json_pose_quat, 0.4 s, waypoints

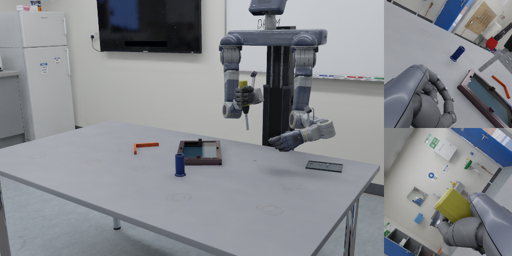R 549 163 338, 63 76 14, 76 -65 7, 0, tips 36 63 103, 20 35 71, 5 34 71, -9 29 68, -21 28 67. L 459 219 119, -14 -93 -33, -99 12 8, 0, tips 18 -39 106, 19 -52 108, 7 -45 63, -10 -43 56, -22 -42 51. Base. Camera 1998 937 602, -78 -58 -24, -59 81 -2
{"right": {"position": [0.549, 0.163, 0.338], "rotation": [0.295, -0.582, -0.300, -0.696], "gripper": 0.000, "thumb": [0.036, 0.063, 0.103], "index": [0.020, 0.035, 0.071], "middle": [0.005, 0.034, 0.071], "ring": [-0.009, 0.029, 0.068], "little": [-0.021, 0.028, 0.067]}, "left": {"position": [0.459, 0.219, 0.119], "rotation": [0.454, 0.556, -0.597, 0.359], "gripper": 0.000, "thumb": [0.018, -0.039, 0.106], "index": [0.019, -0.052, 0.108], "middle": [0.007, -0.045, 0.063], "ring": [-0.010, -0.043, 0.056], "little": [-0.022, -0.042, 0.051]}, "base": [0.000, 0.000, 0.000]}

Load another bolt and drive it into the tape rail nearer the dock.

{"right": {"position": [0.548, 0.163, 0.339], "rotation": [0.295, -0.585, -0.302, -0.692], "thumb": [0.034, 0.074, 0.096], "index": [0.021, 0.044, 0.053], "middle": [0.005, 0.045, 0.056], "ring": [-0.011, 0.043, 0.052], "little": [-0.022, 0.041, 0.045]}, "left": {"position": [0.503, 0.155, 0.128], "rotation": [0.591, 0.405, -0.510, 0.476], "thumb": [0.018, -0.044, 0.104], "index": [0.020, -0.048, 0.105], "little": [-0.021, -0.041, 0.051]}}
